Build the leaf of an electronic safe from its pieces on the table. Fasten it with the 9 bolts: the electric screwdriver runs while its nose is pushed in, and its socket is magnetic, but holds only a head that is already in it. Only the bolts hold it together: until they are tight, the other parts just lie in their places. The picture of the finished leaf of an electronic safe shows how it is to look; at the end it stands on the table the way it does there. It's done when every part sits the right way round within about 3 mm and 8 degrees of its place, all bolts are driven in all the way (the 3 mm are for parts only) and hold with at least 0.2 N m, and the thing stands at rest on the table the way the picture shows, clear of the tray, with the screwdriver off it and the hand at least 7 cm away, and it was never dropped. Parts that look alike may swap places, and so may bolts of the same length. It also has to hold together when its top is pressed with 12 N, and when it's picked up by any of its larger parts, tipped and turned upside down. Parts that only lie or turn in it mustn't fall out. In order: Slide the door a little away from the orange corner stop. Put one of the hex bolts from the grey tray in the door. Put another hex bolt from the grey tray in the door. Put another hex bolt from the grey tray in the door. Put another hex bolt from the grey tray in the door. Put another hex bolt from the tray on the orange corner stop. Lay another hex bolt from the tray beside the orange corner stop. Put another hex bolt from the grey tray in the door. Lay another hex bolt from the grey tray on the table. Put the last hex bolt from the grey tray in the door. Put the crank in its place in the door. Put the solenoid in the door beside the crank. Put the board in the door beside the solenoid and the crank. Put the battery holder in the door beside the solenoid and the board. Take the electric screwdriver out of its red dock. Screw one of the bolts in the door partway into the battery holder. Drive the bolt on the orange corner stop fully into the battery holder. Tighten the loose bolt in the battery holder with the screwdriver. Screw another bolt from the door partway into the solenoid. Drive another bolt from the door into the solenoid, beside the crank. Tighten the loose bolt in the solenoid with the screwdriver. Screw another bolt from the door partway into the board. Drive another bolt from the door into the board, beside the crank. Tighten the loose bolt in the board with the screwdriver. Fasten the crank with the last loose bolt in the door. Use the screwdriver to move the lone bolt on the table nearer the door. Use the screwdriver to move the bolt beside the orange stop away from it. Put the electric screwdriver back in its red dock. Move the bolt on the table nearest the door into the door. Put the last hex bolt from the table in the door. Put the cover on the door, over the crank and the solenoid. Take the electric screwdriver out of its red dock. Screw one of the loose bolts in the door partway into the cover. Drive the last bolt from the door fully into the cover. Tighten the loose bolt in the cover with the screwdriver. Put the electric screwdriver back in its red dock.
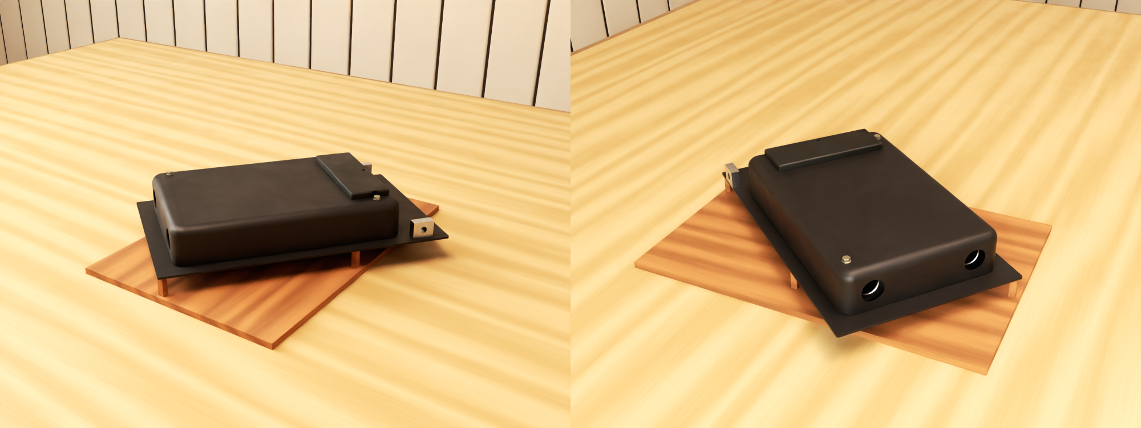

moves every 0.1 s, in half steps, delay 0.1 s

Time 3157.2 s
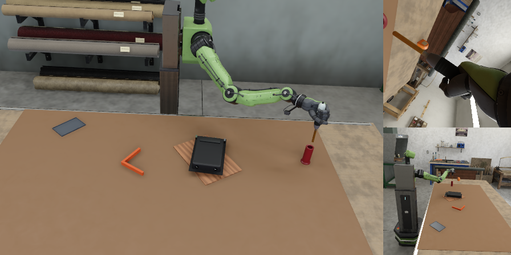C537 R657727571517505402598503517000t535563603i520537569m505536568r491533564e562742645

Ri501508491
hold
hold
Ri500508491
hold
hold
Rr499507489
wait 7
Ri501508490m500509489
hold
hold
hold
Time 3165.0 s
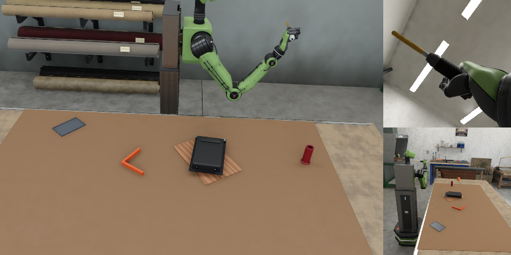C537 R654681715593465499465407503000t535563603i520537568m506536568r491533563e571777710

hold
Ri501508491
hold
hold
Rr499508490
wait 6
Ri502508491
hold
hold
hold
Rr499508491
Ri501508491
Rm500509489
hold
hold
hold
hold
hold
Rr500508490
hold
hold
hold
hold
Ri500508491
Rr499507490
hold
Rm500510490
hold
hold
Ri501508491
hold
hold
hold
hold
hold
Ri502508491r500507489
hold
hold
hold
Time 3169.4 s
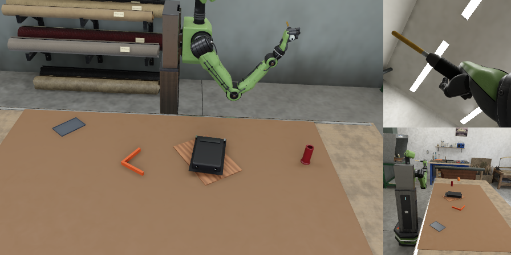C537 R654681715593465499465407503000t535563603i520537568m505536568r491533563e571777710

hold
hold
hold
Rr499508490
Ri501508491
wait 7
Ri500508491
hold
hold
hold
hold
hold
hold
Ri501508490
Rr500508491
hold
hold
hold
Ri502508491
hold
hold
Rm499509490
hold
hold
Rr499507490
hold
Ri501508491
Rm500509490
hold
hold
hold
hold
Rm501509490
hold
hold
hold
Ri500508491
hold
hold
Rm500509490
hold
hold
Ri501508491
hold
Rm499509490
Rr500507489
hold
hold
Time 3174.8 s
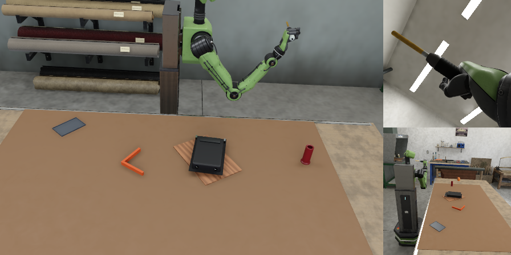C537 R654681715593465499465407503000t535563603i520537568m505536568r491533563e571777710

Ri502508491
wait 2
Rm500509490r499508490
hold
R499494502
R499482502e502486504
R499466502i501508491m501509490e500468503
R499452502e497452503
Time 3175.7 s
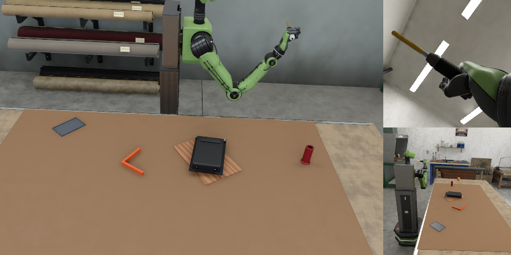C537 R654679715594465499465406503000t535563603i520537568m505536568r491533563e572776710

R500442503e497442503
R500436503e497436503
R500434503e495432503
R499436502e490430502
